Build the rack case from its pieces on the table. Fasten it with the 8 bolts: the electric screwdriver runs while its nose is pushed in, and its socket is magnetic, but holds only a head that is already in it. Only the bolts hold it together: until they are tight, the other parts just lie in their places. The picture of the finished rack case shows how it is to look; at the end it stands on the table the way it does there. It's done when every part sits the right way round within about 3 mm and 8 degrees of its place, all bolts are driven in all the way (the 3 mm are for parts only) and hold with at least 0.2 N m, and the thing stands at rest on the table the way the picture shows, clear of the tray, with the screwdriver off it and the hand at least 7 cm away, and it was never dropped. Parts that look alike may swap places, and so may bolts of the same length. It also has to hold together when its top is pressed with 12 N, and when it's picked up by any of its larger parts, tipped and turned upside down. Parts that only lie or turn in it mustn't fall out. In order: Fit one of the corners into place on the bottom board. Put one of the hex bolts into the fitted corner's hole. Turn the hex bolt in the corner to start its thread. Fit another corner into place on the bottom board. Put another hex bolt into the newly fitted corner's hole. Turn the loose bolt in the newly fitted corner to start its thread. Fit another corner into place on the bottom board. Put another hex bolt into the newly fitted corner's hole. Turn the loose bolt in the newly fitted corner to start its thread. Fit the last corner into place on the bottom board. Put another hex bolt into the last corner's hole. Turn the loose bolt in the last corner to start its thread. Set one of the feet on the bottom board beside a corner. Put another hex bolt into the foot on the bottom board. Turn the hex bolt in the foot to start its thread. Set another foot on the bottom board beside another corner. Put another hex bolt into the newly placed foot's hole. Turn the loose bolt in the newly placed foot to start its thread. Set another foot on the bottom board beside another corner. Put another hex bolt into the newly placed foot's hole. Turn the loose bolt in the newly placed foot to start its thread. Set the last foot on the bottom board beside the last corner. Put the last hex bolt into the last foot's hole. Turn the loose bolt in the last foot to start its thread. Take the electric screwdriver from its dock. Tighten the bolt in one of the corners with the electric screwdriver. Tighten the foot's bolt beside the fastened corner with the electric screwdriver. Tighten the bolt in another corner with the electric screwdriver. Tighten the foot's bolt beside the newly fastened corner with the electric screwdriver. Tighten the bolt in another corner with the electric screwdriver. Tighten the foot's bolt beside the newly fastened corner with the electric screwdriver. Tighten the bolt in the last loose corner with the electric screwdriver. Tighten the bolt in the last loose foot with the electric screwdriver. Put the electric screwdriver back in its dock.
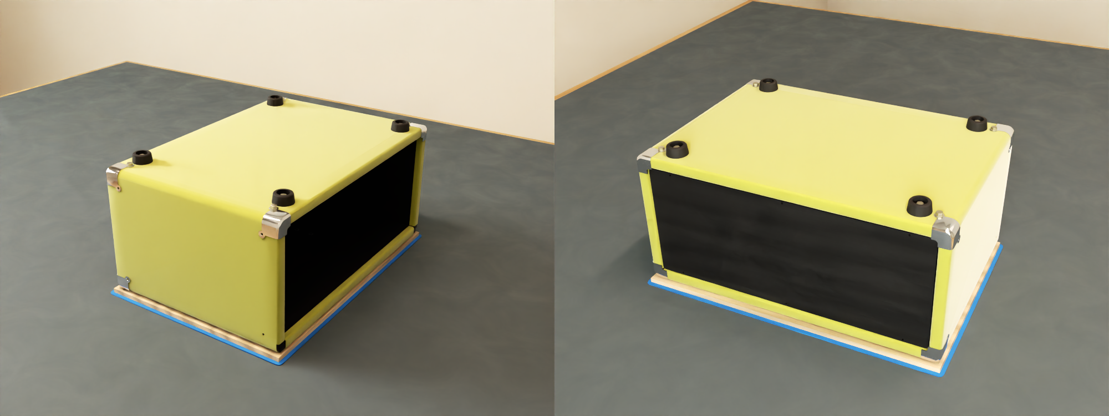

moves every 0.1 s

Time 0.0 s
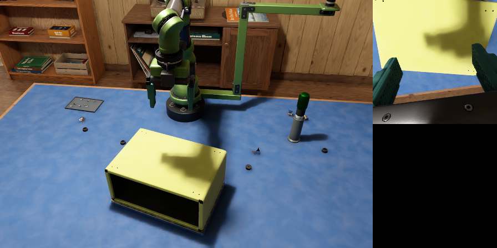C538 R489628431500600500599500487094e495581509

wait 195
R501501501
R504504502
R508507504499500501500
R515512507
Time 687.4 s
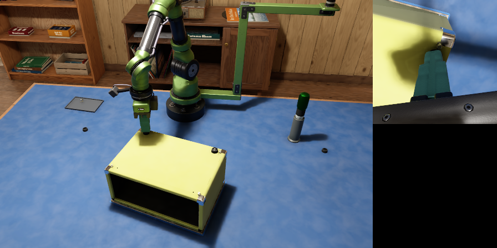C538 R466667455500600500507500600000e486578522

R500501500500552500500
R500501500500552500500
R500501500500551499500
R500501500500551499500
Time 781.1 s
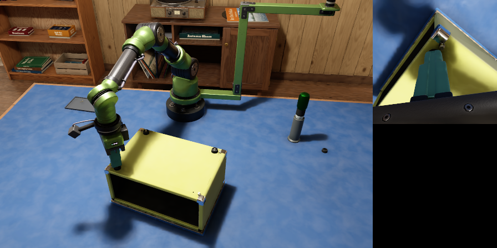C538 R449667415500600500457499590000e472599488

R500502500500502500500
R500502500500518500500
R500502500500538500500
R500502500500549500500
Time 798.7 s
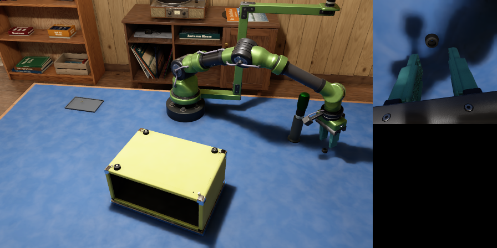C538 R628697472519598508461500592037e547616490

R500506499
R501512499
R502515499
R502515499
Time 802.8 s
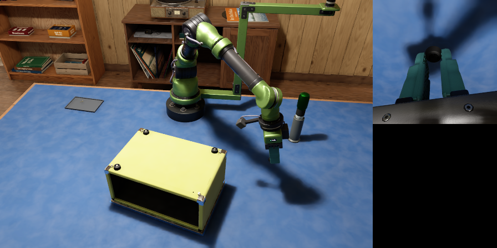C538 R566678430521598497514500599019e508594488

R456484470500510501500
R456483469500511500500
R457483470500511500500
R457484470500510500500
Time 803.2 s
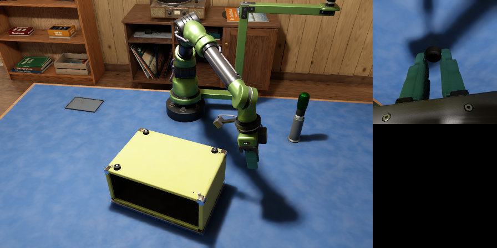C538 R546671417520598494530500595019e501594488

R457484470500510500500
R457484470500511500500
R457485470500511500500
R457486471500511500500
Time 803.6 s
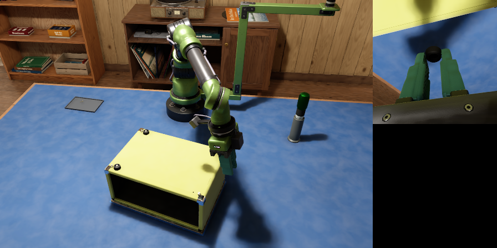C538 R527664404519598491545500589019e496596484

R458488471500510501500
R460491472500510501500
R466494476500508500500
R472497480499507500500
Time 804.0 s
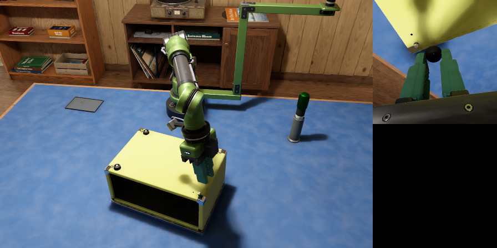C538 R511660393517598489557499582019e492604478

R480500486499505500500
R487502491500503500500
R493503495
R498503498
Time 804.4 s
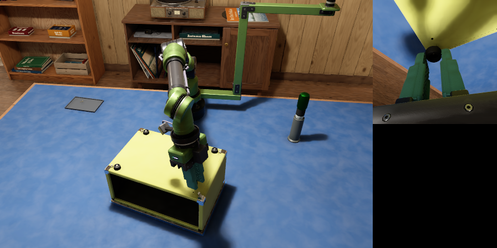C538 R506661390517598488560500580019e491608475

hold
hold
hold
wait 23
R500506500
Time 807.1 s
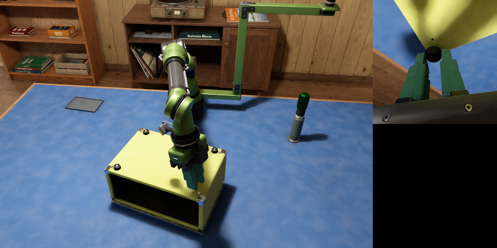C538 R506661390517598488560500580019e491608475

R500517501
R500520501
R500514500
R499508500
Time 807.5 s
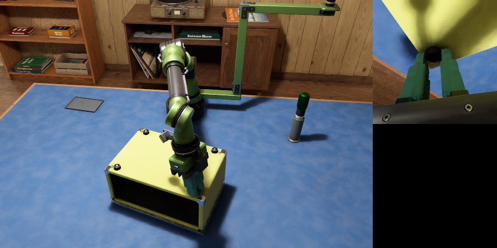C538 R506668390517598488560500580019e490608475

R499504500
R500501500
hold
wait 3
R500500500500501500507
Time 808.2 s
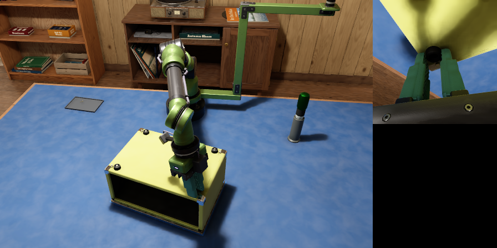C538 R506669390517598488560500580019e490608475

hold
R500500500500500500500
hold
hold
R500499500
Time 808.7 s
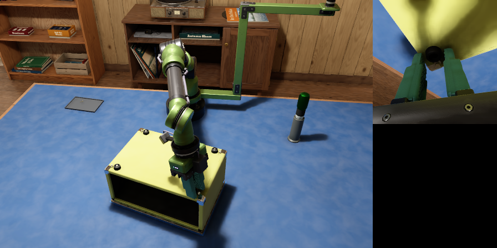C538 R506669390517598488560500580026e490608475

R500497500
R500494500
R500491500
R497487501
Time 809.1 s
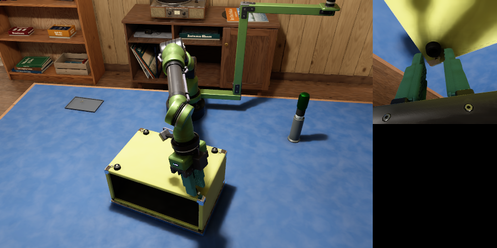C538 R506666390517598488561500580026e490608475

R493482502
R493485502
R497493501
hold
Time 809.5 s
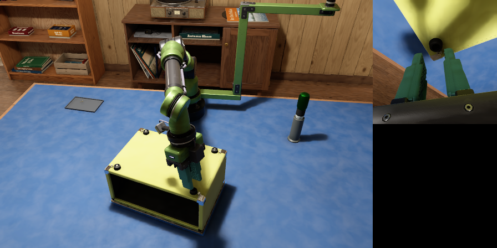C538 R503661391517598488561500580026e490607476

hold
R501500500
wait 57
R499499501
R498498501
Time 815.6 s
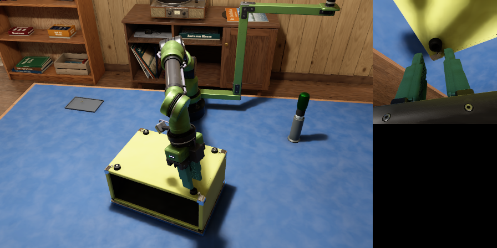C538 R503661391517598488561500580026e490606476

R495497503500501500500
R489497507500503500500
R481498513500505500500
R471500520499508500500
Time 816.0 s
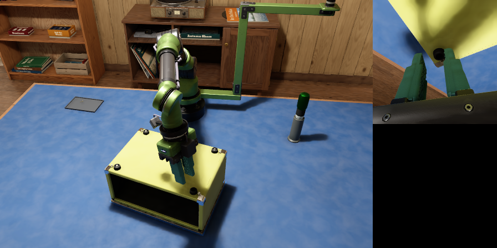C538 R497660395516598486565500576026e487602480

R464501525499510500500
R459502529500511500500
R457503532500512500485
R457503533500513500500
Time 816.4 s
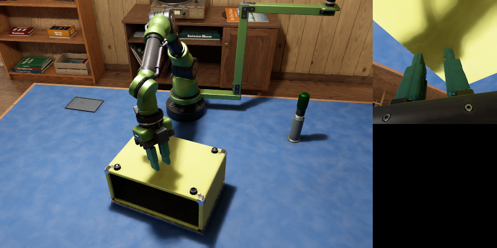C538 R480661409513598482577501564026e481591493

R457503534500514500500
R458502534500515500500
R459502534500515500500
R458503534500515500500
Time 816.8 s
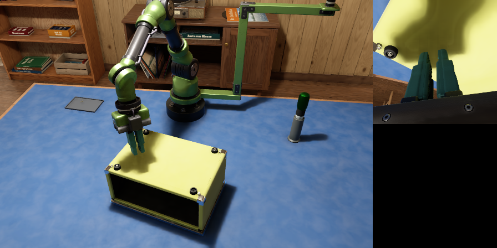C538 R462662424509597479589501545011e479584506

R458505534499516500500
R459506535499516500500
R460508536500517500500
R460509536500517500500
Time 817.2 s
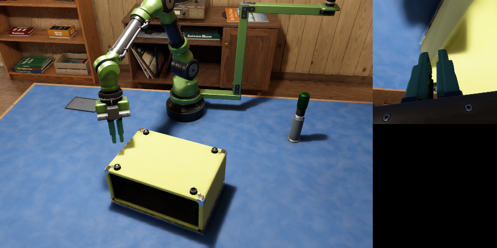C538 R444665440504597476598501521011e479581515

R461510536499517500500
R461510537499518500500
R460512538499519500500
R461513539499519500500
